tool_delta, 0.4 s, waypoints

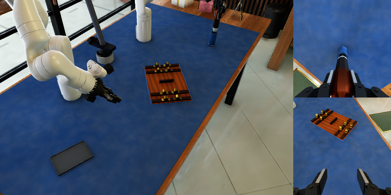R -135 656 693, 47 77 43, 67 0 -74, 60. L 422 645 1378, 4 100 0, -24 1 97, 30. Camera 1617, 0 70 72, 100 0 0

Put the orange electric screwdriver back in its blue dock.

R500500500500500500500 L502499507500500500470
